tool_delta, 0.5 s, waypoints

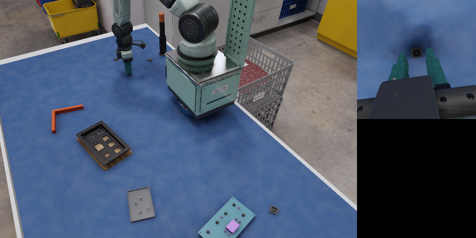R -260 810 1221, 0 100 0, -31 0 95, 32. Camera 1602, 0 69 72, 100 0 0

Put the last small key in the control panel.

R500499517500500501500
